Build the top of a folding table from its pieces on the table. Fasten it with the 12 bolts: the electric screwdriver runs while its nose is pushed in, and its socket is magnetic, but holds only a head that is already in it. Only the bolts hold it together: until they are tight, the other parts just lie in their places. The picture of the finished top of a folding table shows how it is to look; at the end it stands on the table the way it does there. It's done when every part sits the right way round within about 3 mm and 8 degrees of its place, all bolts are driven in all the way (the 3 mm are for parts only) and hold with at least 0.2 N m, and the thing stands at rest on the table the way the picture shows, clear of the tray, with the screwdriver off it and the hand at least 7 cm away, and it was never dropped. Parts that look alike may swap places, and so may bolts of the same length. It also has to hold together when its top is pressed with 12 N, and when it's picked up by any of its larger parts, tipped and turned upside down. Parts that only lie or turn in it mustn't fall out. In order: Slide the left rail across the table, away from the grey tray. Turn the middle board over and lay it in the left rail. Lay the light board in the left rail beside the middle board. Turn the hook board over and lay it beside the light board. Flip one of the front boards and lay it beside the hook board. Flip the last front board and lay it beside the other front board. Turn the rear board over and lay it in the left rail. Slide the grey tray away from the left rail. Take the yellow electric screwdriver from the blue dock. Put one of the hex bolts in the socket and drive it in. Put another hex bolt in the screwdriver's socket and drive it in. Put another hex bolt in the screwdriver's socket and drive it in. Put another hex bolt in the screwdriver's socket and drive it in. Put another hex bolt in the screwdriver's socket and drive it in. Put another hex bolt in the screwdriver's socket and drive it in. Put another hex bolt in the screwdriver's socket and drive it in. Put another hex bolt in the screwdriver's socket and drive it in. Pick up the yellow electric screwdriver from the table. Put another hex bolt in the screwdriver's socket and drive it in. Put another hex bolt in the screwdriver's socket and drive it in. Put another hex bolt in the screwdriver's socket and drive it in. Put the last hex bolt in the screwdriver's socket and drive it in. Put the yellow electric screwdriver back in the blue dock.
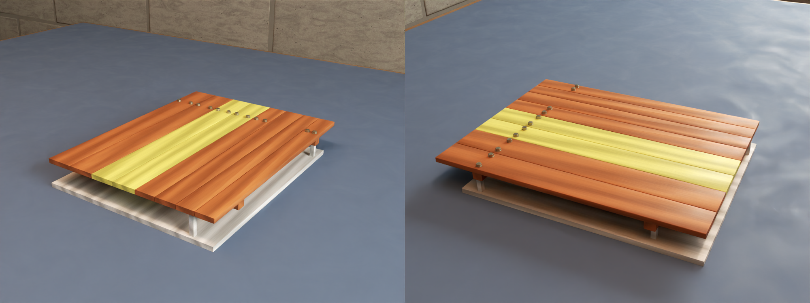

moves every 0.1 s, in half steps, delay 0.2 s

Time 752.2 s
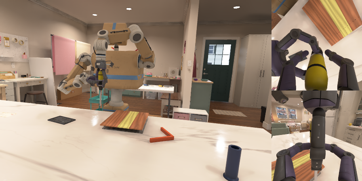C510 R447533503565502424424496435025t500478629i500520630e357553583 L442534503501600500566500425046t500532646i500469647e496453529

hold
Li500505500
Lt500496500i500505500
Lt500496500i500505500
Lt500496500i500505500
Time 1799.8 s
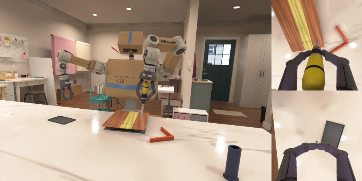C510 R382568532520598492473497404000t500493629i500507630e353493587 L508544471490599504594510466025t500520645i500479646e558471509

R487482539490524479500 L456478531498528494500
R496486530488516479500 L453478538498532498500
R504492524489512481500 L449476540498534500500
R511494519489508483500 L449476542500536500500
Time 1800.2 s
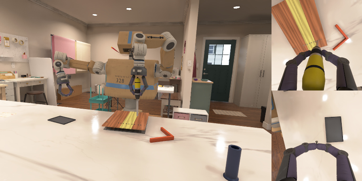C510 R377563543534591477449498414000t500493629i500507630e349504608 L498540477501600501588500453025t500520645i500478646e545465515

R519496511489504483500 L449476542500536500500
R524500502489500483500i500497499 L451478540500536502500
R532504498489496483500 L453478538500534502500
R540506493489496485500 L458480533500530500500
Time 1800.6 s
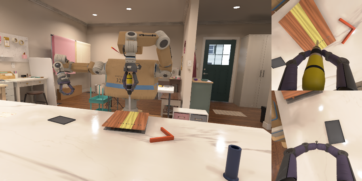C510 R379563546544584467443498418000t500493629i500507630e350513619 L486535486501600500573499432025t500520645i500478646e536462520

R543508489489496485500i500496498 L468484526500524500500
R549508482489494483500 L477488520500518502500
R553510478489492483500 L489492513500510502500
R558512476487492483500
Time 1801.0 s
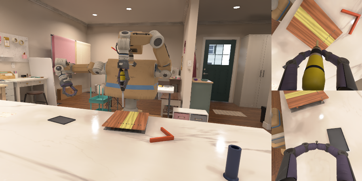C510 R386564544553576463445498417000t500493629i500507630e351517622 L477532493501600499557499418025t500520645i500478646e528461526

R562512471487494483500
R564512469489494483500 L502496502
R566512467489494483500
R568512465489494483500
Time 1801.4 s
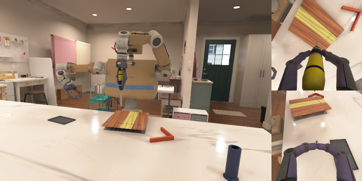C510 R399568538565564460449498414000t500493629i500506630e350516620 L474531495501600499552499415025t500520645i500478646e527460527

R569512463489496483500e492492440 Lt500478490
R571512463491496485500e495504434 Le492502505
R571512463491498485500
R573512460489498483500 L504494504500500500500
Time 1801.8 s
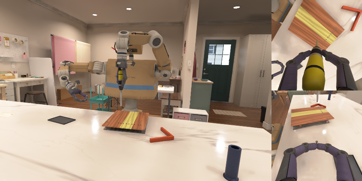C510 R413571530574553459453498412000t500493629i500506630e348512609 L474531495500600499552499415025t500520645i500479646e527461527

R573512460489500483500
R575512460491502485500
R573510460491502485500
R573508462491504485500 Li500534483
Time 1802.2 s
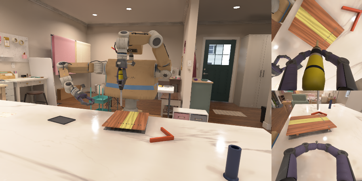C510 R427573523580543459455497411000t500493629i500506630e349515594 L474531495501600500552499415025t500520645i500479646e527460528

R572508465491506487500
R570508465491508487500
R568506467491508487500
R564504469491510489500
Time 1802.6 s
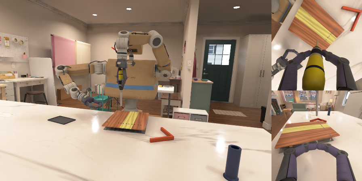C510 R444576513584530455453497412000t500493629i500506630e353523579 L474531495501600500552499415025t500520645i500479646e527460528

R562504471493510488500
R558502474493512488500
R554502478493514490500i500496498e540544467
R553502480493516492500
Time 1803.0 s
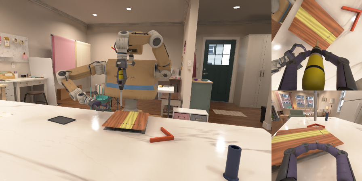C510 R456577507584521449448497414000t500493629i500506630e360533569 L474531495501600500552499415025t500520645i500479646e527460528

R551500482493516492500
R545498487493518492500t500503498
R539494489494518494500
R538494493494520494500
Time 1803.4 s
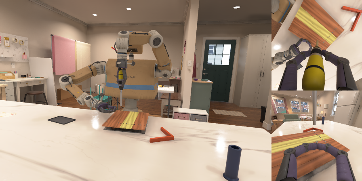C510 R468578501579511439439497421000t500493629i500506630e368542564 L474531495501600500552499415025t500520645i500479646e527460527

R532492496494522494500e542544493
R528492500496522496500
R524490504496522498500
R517488507498524498500
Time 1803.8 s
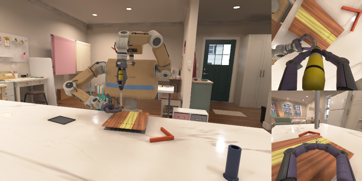C510 R476577499570505428429497430000t500493629i500506630e377552562 L474531495501600500552499415025t500520645i500479646e527460527

R512488505498522498500
R512488503498518498500
R510490501498514500500
R510490497500510500500 Lt500478491
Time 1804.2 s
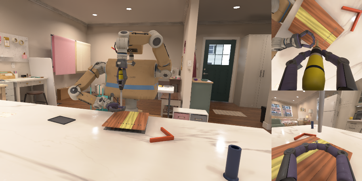C510 R479576499559503419419497441000t500493629i500506630e385561564 L474531495501600500552499415025t500520645i500479646e527460528

R510490493500506500500
R508492493
R506494496
R504494498
